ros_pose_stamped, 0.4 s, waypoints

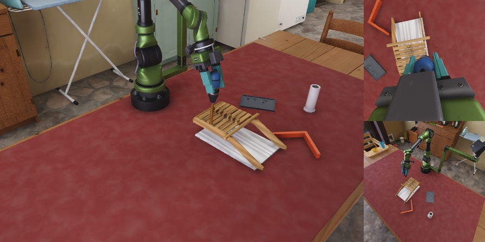R 376 -21 237, 42 1 -91, 4 -100 1, 41. Camera 985 -755 771, -59 56 -58, 69 73 1
pose: {position: {x: 0.3761, y: -0.0212, z: 0.2366}, orientation: {x: 0.976, y: 0.023, z: 0.217, w: 0.002}}
gripper: {position: 0.0406}

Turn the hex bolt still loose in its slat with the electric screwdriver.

pose: {position: {x: 0.3764, y: -0.0211, z: 0.2338}, orientation: {x: 0.976, y: 0.022, z: 0.219, w: 0.002}}
gripper: {position: 0.0008}
